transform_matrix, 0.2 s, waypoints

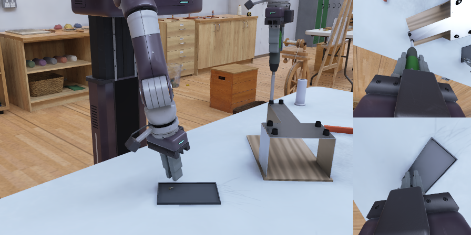R 490 -312 803, 0 25 -97, 100 2 0, 10. L 469 155 1061, 4 1 -100, 24 -97 0, 32. Base. Camera 1084 -903 1231, -67 67 -32, 71 71 1
right matrix: -0.023 1.000 -0.005 0.490 0.968 0.024 0.251 -0.312 0.251 0.001 -0.968 0.803; gripper: 0.010
left matrix: 0.969 0.242 0.044 0.469 0.242 -0.970 0.007 0.155 0.045 0.004 -0.999 1.061; gripper: 0.032
base: 0.000 0.000 0.000

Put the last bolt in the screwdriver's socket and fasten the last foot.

right matrix: -0.024 1.000 -0.004 0.490 0.968 0.024 0.251 -0.312 0.251 0.002 -0.968 0.803
left matrix: 0.969 0.242 0.043 0.471 0.241 -0.970 0.012 0.155 0.045 -0.001 -0.999 1.062; gripper: 0.022
